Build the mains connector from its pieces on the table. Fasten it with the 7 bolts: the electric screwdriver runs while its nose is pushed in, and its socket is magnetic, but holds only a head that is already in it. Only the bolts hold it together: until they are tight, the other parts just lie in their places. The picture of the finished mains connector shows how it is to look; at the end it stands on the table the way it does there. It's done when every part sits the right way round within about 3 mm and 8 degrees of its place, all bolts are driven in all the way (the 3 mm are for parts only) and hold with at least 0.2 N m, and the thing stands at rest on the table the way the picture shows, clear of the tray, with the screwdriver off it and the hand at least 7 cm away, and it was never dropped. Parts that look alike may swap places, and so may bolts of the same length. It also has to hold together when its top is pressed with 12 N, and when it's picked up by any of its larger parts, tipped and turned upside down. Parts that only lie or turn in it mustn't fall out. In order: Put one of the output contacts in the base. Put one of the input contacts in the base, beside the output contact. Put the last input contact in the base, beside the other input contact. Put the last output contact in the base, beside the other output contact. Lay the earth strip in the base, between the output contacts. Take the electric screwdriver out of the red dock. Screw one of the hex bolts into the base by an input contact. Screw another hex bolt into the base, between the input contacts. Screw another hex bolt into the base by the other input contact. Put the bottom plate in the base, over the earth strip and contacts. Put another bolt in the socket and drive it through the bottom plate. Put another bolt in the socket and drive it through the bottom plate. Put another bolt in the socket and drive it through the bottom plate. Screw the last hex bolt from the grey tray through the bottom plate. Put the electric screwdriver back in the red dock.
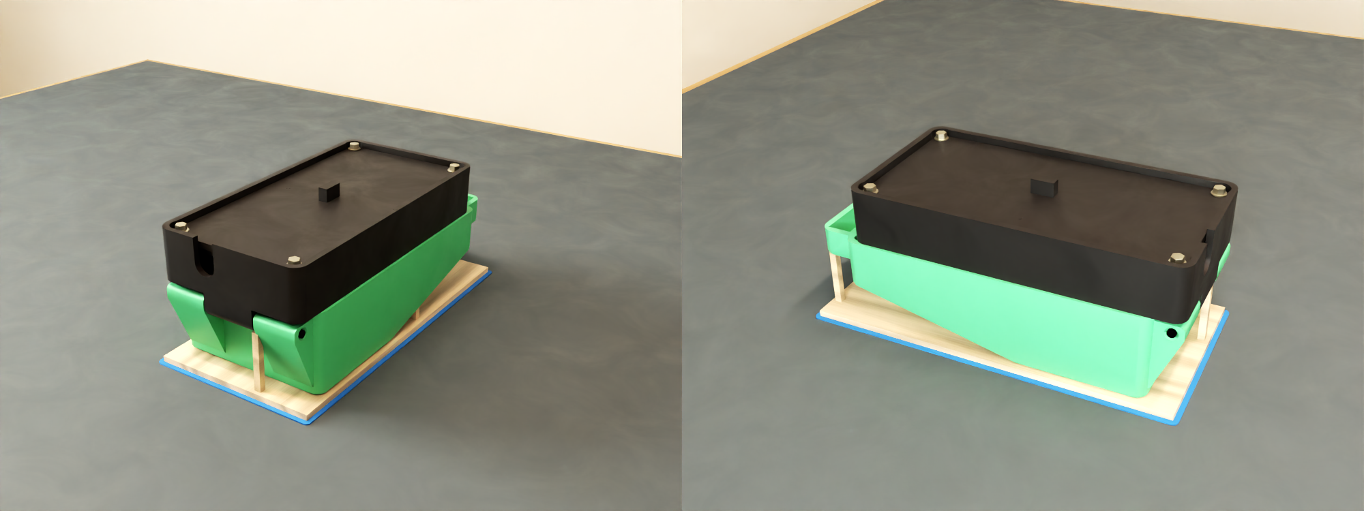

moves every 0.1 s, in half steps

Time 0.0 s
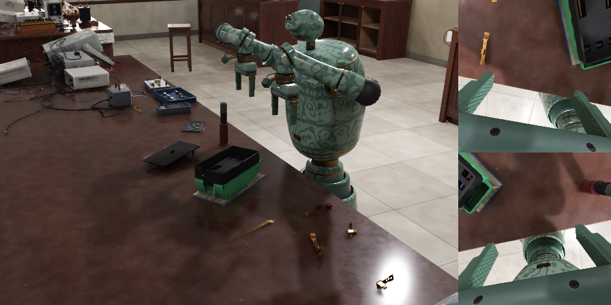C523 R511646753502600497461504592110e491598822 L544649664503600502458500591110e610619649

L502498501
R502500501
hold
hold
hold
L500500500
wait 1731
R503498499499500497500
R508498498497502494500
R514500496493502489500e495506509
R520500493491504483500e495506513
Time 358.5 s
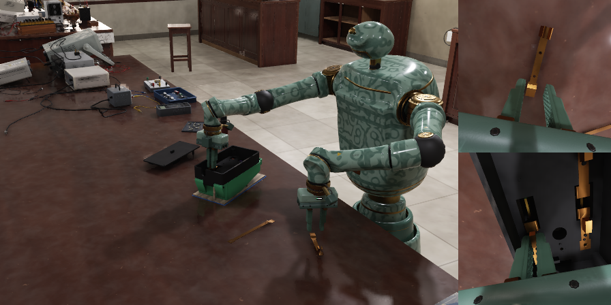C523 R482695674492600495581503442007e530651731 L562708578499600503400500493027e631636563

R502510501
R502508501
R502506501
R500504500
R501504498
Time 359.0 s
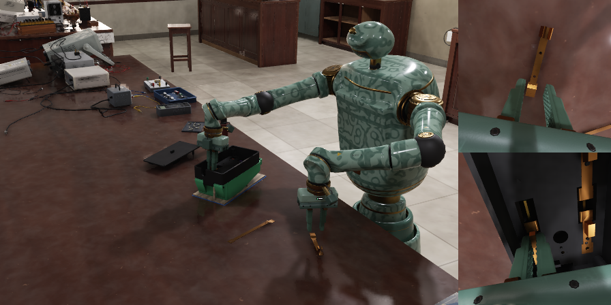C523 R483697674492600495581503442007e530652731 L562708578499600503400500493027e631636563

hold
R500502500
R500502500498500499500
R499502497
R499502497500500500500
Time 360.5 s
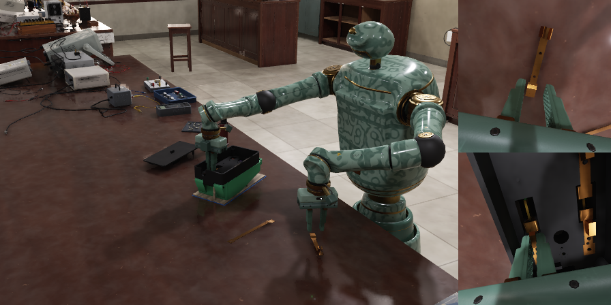C523 R482697673497600502581504441007e531649724 L562709578499600503400500493027e631636563

hold
hold
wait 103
R502500501500500500514 L502502501
R502500501500500500506 L502508501
L502518501
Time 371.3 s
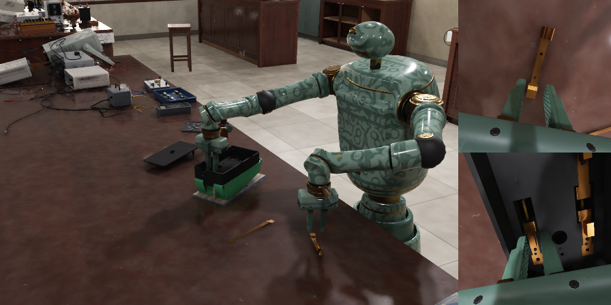C523 R483697673497600502581504441013e531649724 L562710578499600503400500493027e631637563

R498500503 L500528500497500501500
L502534501
R502494501 L503534499
R503482499 L502528501
R500464500 L502520501
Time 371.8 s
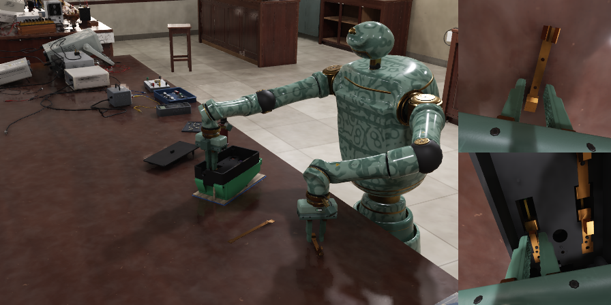C523 R482695673497600502581504441013e531649724 L562719578499600502400499493027e630641563

R500448500 L500512500
R500440500 L500504500
R502446501502500501500
R502460501
R502478501
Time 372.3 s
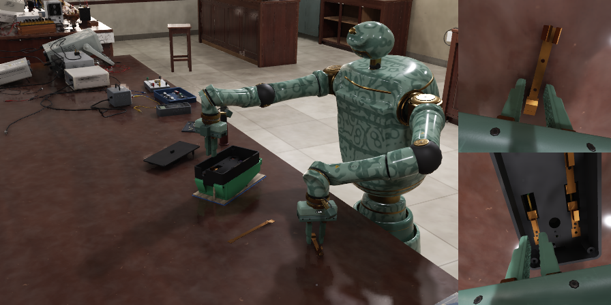C523 R482682673496600502581505441013e530642724 L562720578499600502400499493027e630642564

hold
hold
R502498501 L502500501500500500473
hold
hold
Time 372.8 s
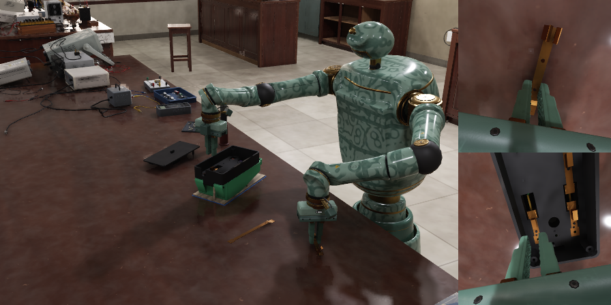C523 R482682673496600502581504441013e530642724 L562720578499600502400499493011e630642564

hold
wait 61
R502498501498500499500 L500494500
R508496502493504496500 L500484500
R516490504486506492500 L501470503502500501500
R526484508476510489500 L500454509503502502500
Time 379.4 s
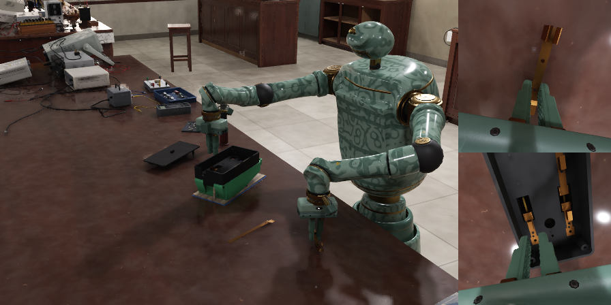C523 R484681674500600495579497439013e529643727 L562715578499600503400499493011e631640563

R533480507469514485500 L494444522509508505500
R536478509467516481500 L483446546520516509500
R537476507466514478500 L472452569531522518500
R537476507467514477500 L467456587539528525500
R537476507467514477500 L465458597543532529500
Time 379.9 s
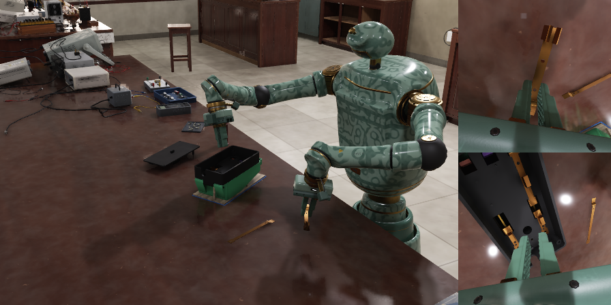C523 R493675676513594468568468434013e528650745 L556703593488596524401486508011e632638562

R539474508466514476500 L461458604545534535500
R538474510467514474511 L461456604544532539500e500526504
R535474511469512473500 L462454603542528540500
R536472509467512472500 L464452604541528544500
R536472509467512472500 L464454604540526546500
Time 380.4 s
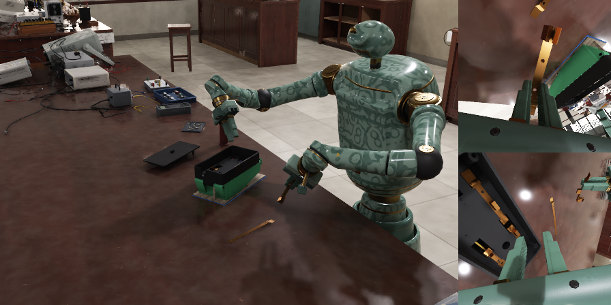C523 R502669679527575440548435441024e531658759 L546691621471572564418447522011e631646564

R535472511468510470500 L463452601539522548500
R535472511468508470500 L464452599538518550500
R535470511470508471500 L464452599537516551500
R535470511470508471500 L465452597536512553500
R533474510472506472500e526530535 L465450597536510553500
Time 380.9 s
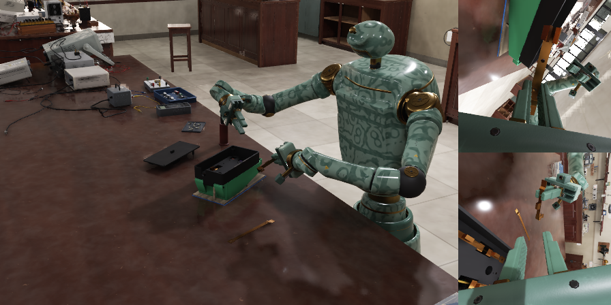C523 R512661682537543418520410462024e538667770 L535676650461524589459409507011e626665572

R532480504477504475500 L466450596535506555500
R526486494482502483500 L468452592534502554500
R522496482490502490500 L471454587533498551500
R516502479496500495500 L475458576532498546500
R512504484 L481470554522496533500
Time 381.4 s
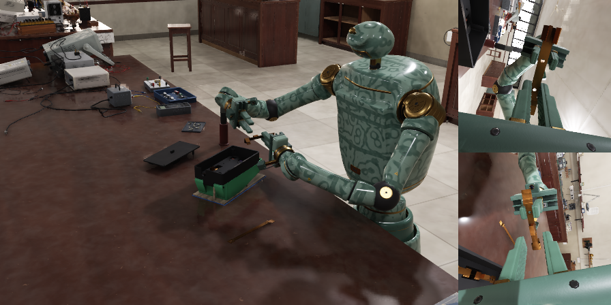C523 R518659679540530413509405472024e542673773 L527663673462480590504402479011e617688597

R506504490 L488482532514496520500
L497492517
hold
R501498498
hold
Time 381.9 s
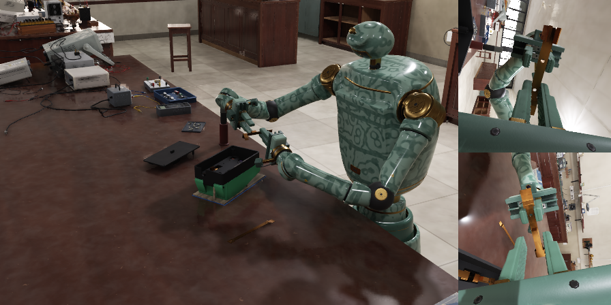C523 R518659678540530413509405471024e542674772 L526662676462474589509404475011e616692604

hold
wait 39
R505500496
R507502492
R508504486
R510504483
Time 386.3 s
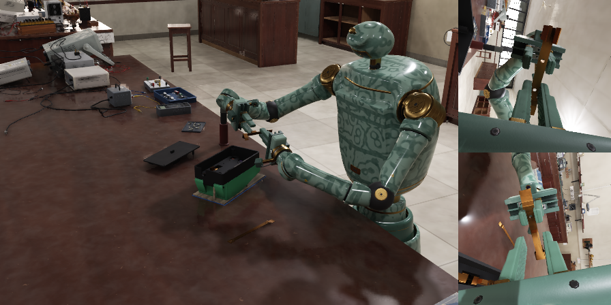C523 R519660677540530413509405471024e542674771 L526662676462474589509403476011e616692604

R510502483501500498500
R508502486
R506502490
R506500494
hold
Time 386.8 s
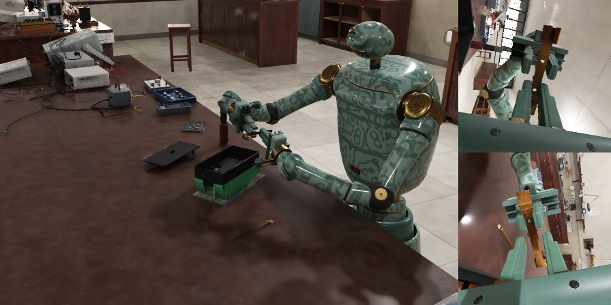C523 R521661673540530414508405471024e542675769 L526662676462474589509403476011e616692604

hold
R500500500500502500476
hold
hold
hold
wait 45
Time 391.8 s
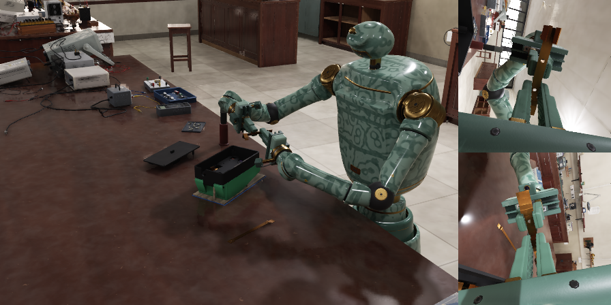C523 R521661673540530413508405471007e542675769 L526662676462474589509403476011e616692604

L500498500499500502514
L500498500499500502510
R502498501
hold
L502498501500500500505
hold
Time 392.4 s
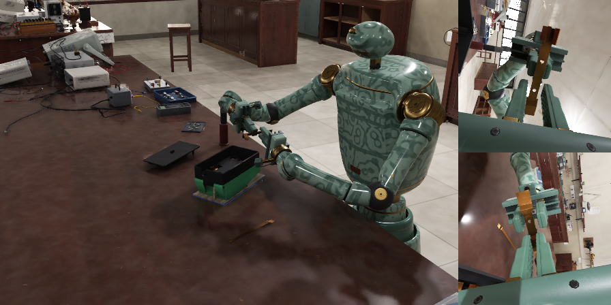C523 R521661673540530413508405471007e542675769 L526662676462474589510403476026e615692604

hold
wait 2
L503500499
L505502496e502496492
R498498508 L509504484
R493496517501498503500 L512508470
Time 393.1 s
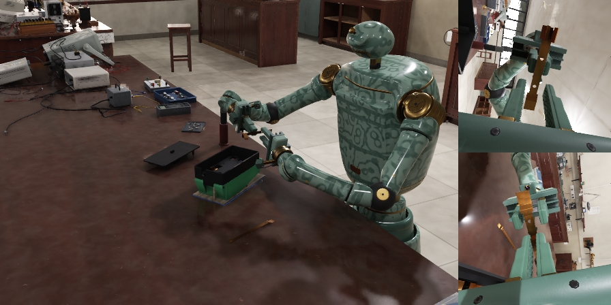C523 R520661674540530413508405471007e542675769 L527662673462474589510403476026e617691602

R485498526507498508500 L515518453494500494500
R480504530516496516500 L513526441485502489500
R474516529528494528500 L504534436471504481500
R466526527536490537500 L491542435459504472500
R464532523542488543500 L484546431450502467500
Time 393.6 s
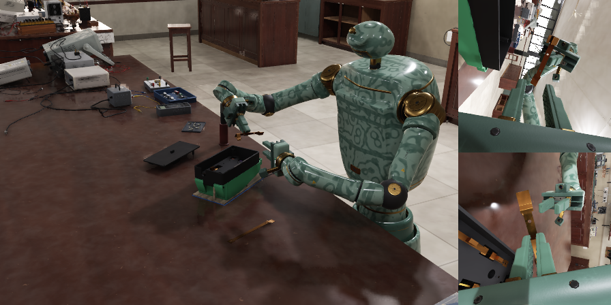C523 R513665681534557426532418452007e538667771 L527672657462503592492400500026e620682588

R462534522546486545500 L482550427446500465500
R463532525548482541500 L484548427446498465500
R462530527549480539500 L484548424445496464505
R462530527547480538500 L484546424445496464500
R462528527548478537500 L486544423445496464500
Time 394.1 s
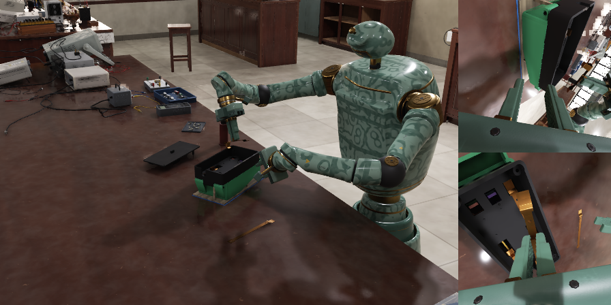C523 R503674687516592464566463435007e531654763 L523686636470558576460421546031e612659577

R461526528550476533500 L486544420444494466497
R463528525549478531500 L487544419443492467500
R470534520540482523500 L487542419443492467500
R479540516528486516500 L488540420443492470500
R490546510516492509500 L487538421443492470500
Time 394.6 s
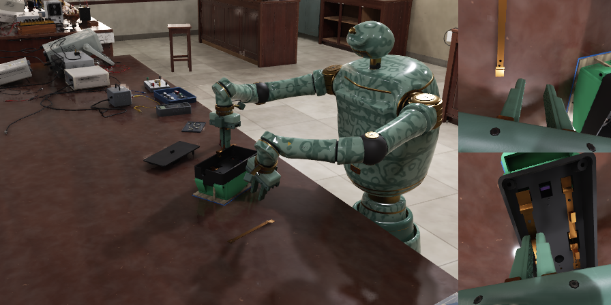C523 R495683693498600500581502441007e528649753 L519699613490594533438468572028e599643584

R498548503507498504500 L490538425446492474500
R502538501 L492538442456494480500
R503524499 L494540462468496487500
R503510499 L498534483483498493500
L500526496
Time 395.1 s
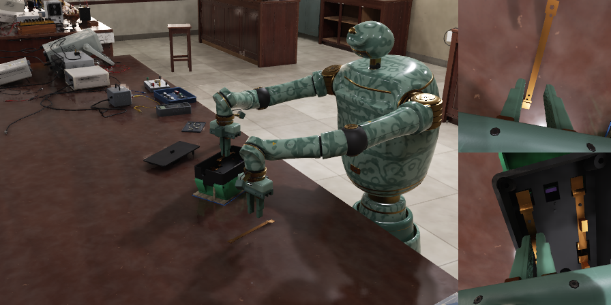C523 R495691693497600502581503441007e529654752 L518708600504600505432499573028e589642597

L502514501
L501504505500502500500
hold
L501500503
R500498500
hold
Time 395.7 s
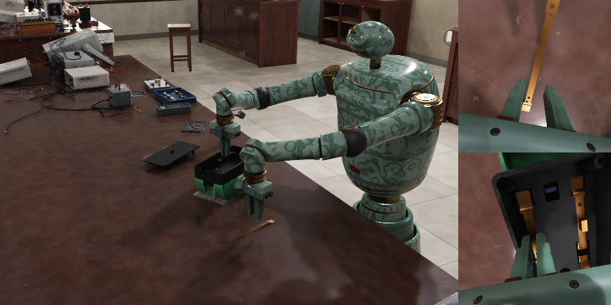C523 R495691693497600501581503441007e529654752 L518710601504600505432499574028e588643598

hold
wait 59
R502500501
R502504501503500499500
R502508501504500498500
R501510498506500497500
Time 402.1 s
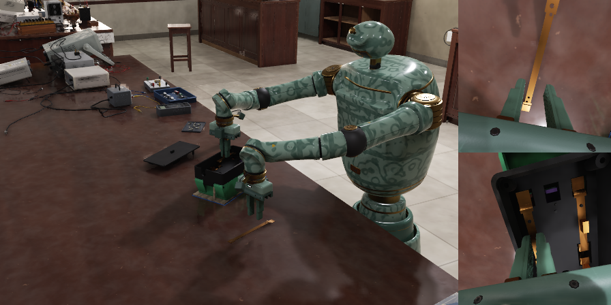C523 R495692693498600503581504441007e529654752 L518710601504600505433499574028e588643598

R501514498507500495500
R501514498507500495500
R503512499506500497500
R502510501
R500508500
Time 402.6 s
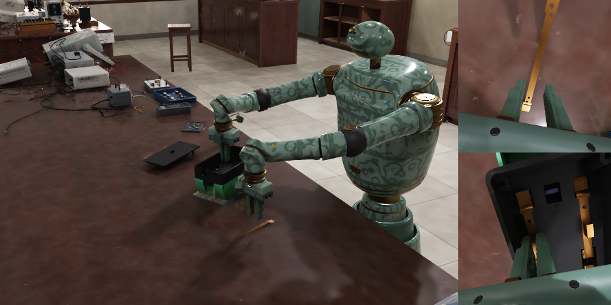C523 R495696692501600509581504442007e529654748 L518710601504600505433499574028e588643598

R500506500
R502504501
hold
R503502502
R502502504
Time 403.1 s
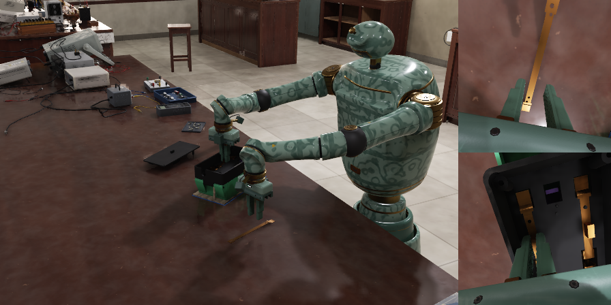C523 R495696692501600508581504442007e529655748 L518710601504600505433499574028e588643598

hold
R502502504
R505500503
R504502505500500500500
R502502504497500501500
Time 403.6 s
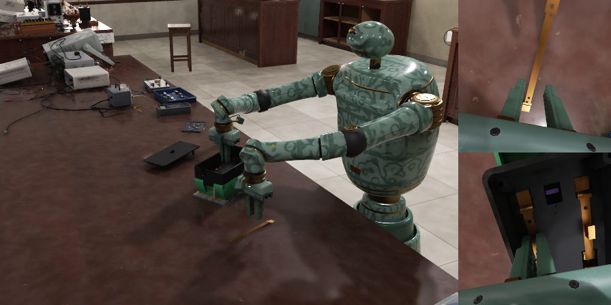C523 R495697692500600507581504442007e529655749 L518710601504600505433499574028e588643598

R503502502496502502500
R503502502495504504500
R503502502495498501500
R502502501495494501500
R502502501
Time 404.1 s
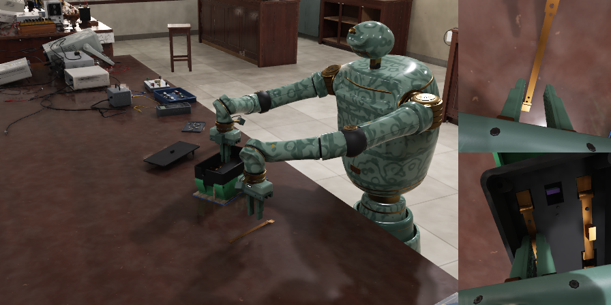C523 R495697692497600503581504442007e530657751 L518710601504600505433499574028e588643598

R503502502497502501500
hold
hold
hold
R502502501500500500500
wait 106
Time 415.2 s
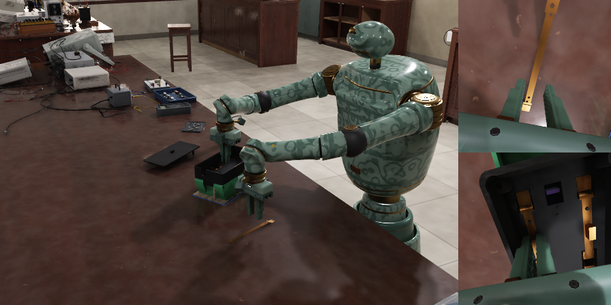C523 R495697693497600502581504441007e530658752 L518710601504600505433499574028e588643598

R502502501500500500514 L500504500
R502502501500500500506 L500510500
L502520501
L500530500
R502496501 L500534500
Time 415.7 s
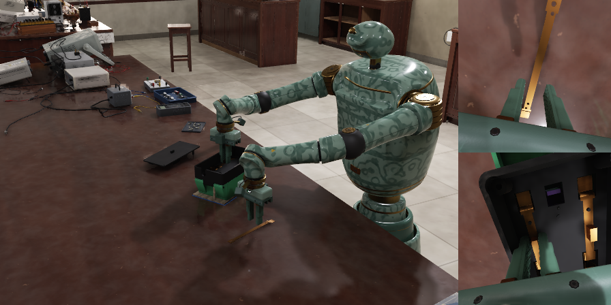C523 R495698693497600502581503441013e530658752 L518715601504600505433499574028e588645599

R503490499 L502534501
R503478499 L502528501
R503462499 L502518501498500499500
R500446500 L500510500
R500438500498500499500 L500502500
